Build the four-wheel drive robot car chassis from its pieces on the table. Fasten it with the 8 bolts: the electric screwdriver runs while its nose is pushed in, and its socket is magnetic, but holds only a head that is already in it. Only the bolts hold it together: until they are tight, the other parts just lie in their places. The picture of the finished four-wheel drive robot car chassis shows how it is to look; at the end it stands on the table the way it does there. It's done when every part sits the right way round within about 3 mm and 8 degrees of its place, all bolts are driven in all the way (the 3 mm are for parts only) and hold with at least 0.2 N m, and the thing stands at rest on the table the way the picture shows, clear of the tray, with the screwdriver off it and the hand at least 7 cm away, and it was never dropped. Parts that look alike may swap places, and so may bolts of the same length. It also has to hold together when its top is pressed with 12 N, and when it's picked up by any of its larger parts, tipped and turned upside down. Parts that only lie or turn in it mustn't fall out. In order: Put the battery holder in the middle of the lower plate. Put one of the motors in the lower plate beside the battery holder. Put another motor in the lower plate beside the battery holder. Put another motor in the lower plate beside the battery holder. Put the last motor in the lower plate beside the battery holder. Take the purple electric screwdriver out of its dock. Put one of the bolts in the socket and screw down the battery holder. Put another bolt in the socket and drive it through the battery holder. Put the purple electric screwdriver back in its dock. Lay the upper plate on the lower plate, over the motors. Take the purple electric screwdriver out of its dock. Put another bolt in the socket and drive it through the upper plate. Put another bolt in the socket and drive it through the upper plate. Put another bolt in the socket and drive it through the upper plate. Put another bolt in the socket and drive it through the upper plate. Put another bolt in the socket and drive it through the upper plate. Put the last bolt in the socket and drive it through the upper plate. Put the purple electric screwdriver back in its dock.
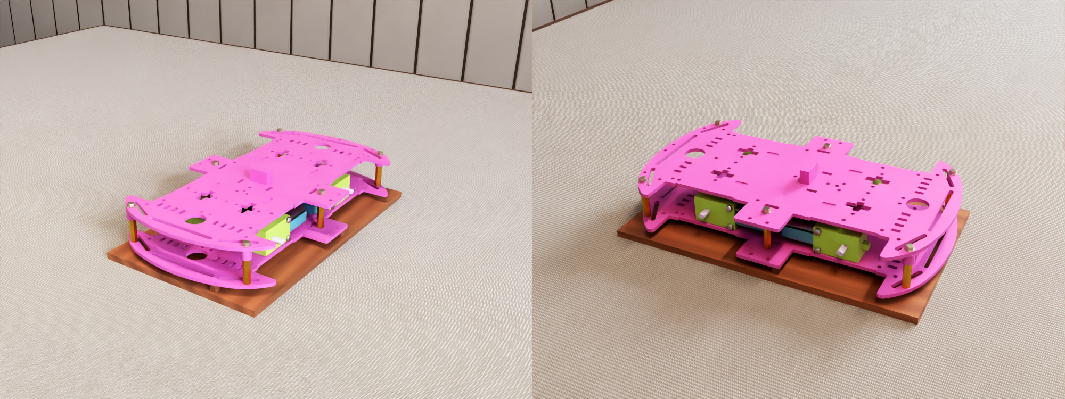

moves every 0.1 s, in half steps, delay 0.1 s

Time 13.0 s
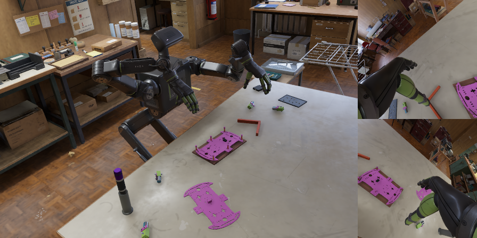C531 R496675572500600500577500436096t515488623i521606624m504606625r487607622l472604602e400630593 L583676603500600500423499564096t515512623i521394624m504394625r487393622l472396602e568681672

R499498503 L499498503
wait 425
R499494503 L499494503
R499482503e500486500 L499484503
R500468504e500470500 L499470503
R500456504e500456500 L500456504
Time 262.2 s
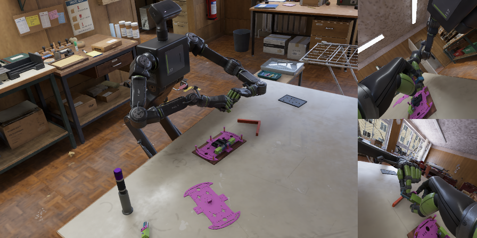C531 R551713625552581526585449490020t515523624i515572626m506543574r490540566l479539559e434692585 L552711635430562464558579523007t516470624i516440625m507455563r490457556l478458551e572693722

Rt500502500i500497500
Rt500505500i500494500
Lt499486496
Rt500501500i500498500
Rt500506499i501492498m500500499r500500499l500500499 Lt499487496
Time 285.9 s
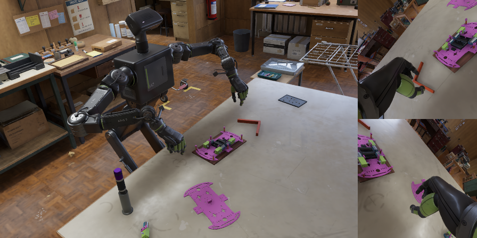C531 R480710532500600500594500466022t515521624i515572625m507543574r490540566l479539559e381665534 L567710635500600500450500586022t515479624i515427626m506456574r490460566l479461560e549660732

L498498501
hold
hold
hold
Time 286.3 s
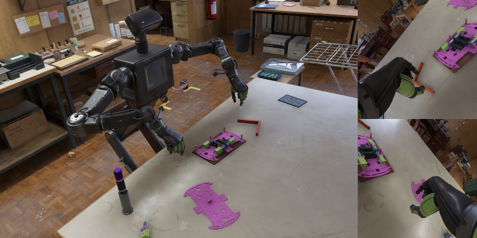C531 R480710532500600500594500466022t515521624i515572625m507543574r490540566l479539559e380665534 L567710634500600500450500586022t515479624i515427626m506456574r490460566l479461560e549660732

hold
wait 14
R495500496499506498500
R494502490499512498500
R489502483500520496500
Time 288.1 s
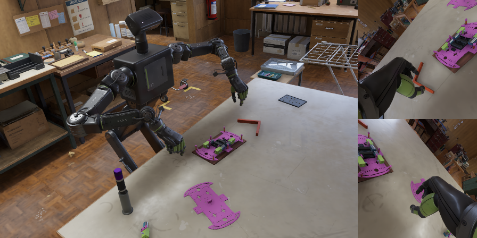C531 R480710531501600500593499463022t515521624i515572625m507543574r490540566l479539559e380665534 L567710634500600500450500586022t515479624i515427626m506456574r490460566l479461560e549660732

R484504475498532494500
R477508465498542494500
R473510458499550491500
R474510455498556489500
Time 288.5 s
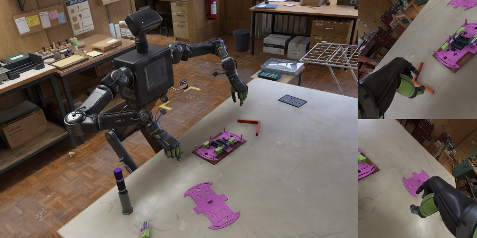C531 R476712524505600499580495440022t515521624i515572625m507543574r490540566l479539559e377664536 L566710634500600500450500586022t515479624i515427626m506456574r490460566l479461560e549660732

R474510455499558491500
R474512455499558491500
R474512455496558490500
R473512453496558490500
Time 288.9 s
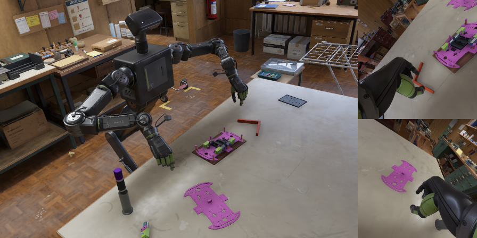C531 R471715514511599494546490412022t515521624i515572625m507543574r490540566l479539559e376665536 L566710634500600500450500586022t515479624i515427626m506456574r490460566l479461560e549660732

R473510453498558489500
R472510452499558491500
R474510452499556491500
R474510452497558492500e527520494
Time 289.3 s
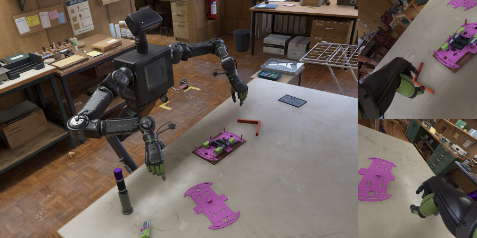C531 R465718502514598488503487401022t515521624i515572625m507543574r490540566l479539559e379669536 L566710634500600500450500586022t515479624i515427626m506456574r490460566l479461560e549660732

R474510455497558492500
R477510456496556490500
R478510455498556489500
R477508453499558491500
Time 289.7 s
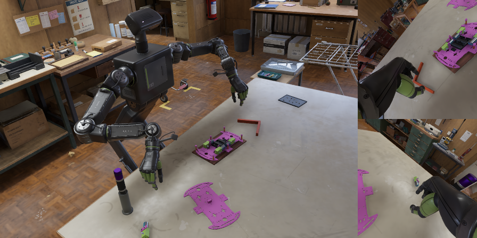C531 R459720492514597480460487409022t515521624i515572625m507543574r490540566l479539559e385674535 L567710634500600500450500586022t515479624i515427626m506456574r490460566l479461560e549659732

R477508453497558492500
R475510454496558490500
R475508457498558489500
R475506457499556491500e546512494
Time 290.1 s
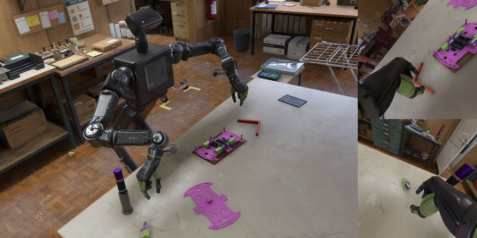C531 R454723481511596473424491436022t515521624i515572625m507543574r490540566l479539559e394680535 L566710634500600500450500586022t515479624i515427626m506456574r490460566l479461560e549659732

R474508455497556492500
R477510456497556492500
R480512458499556491500
R484516463497546492500
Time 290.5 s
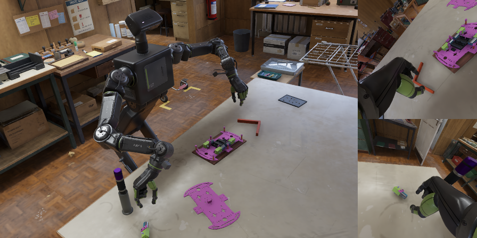C531 R448725471504595469403496474022t515521624i515572625m507543574r490540566l479539559e405683534 L566710634500600500450500586022t515479624i515427626m506456574r490460566l479461560e549660732

R487522468497536495500
R489534471498520497500
R490542473499506498500
R493536481
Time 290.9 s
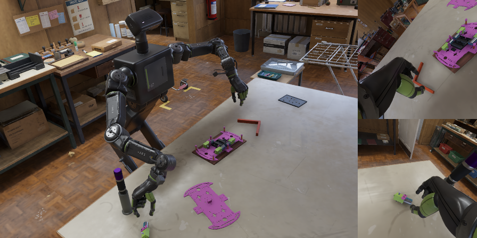C531 R445732463501595468400500497022t515521624i515572625m507543574r490540566l479539559e417683534 L567710634500600500450500586022t515479624i515427626m506456574r490460566l479461560e549660732

R498524489
R500512496
hold
hold
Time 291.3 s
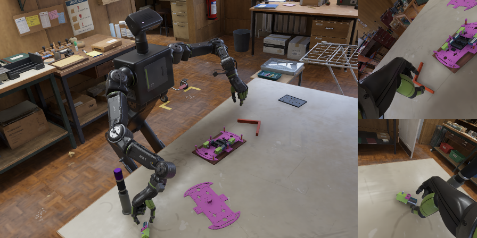C531 R445737461501595467400500496022t515521624i515572625m507543574r490540566l479539559e420684535 L566710634500600500450500586022t515479624i515427626m506456574r490460566l479461560e549660732

hold
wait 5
R501506502
R502514499500502500500
R502518496
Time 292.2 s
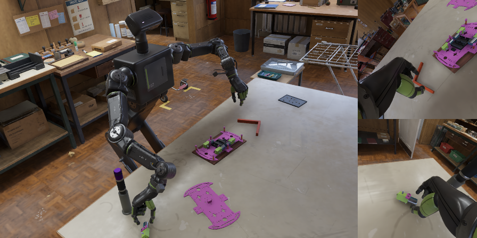C531 R445738461501594467400500496022t515521624i515572625m507543574r490540566l479539559e421685535 L566710634500600500450500586022t515479624i515427626m506456574r490460566l479461560e549660732

R504516495
R501510497
R500502500499500498500
hold
